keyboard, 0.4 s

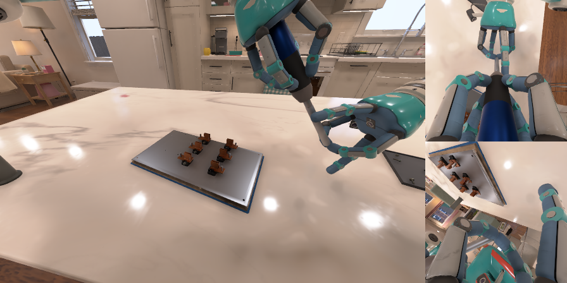R 207 153 209, -81 58 -10, 12 0 -99, 0, tips 0 -6 110, 76 0 122, 0 6 110, -76 0 122. L 125 39 235, 59 79 -18, 59 -57 -57, 23, tips 0 19 122, 17 0 122, 0 -17 122, -19 0 122. Base. Camera 262, 0 56 83, 100 0 0

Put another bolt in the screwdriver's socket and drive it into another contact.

L> d1 i5 e6 l1 x14
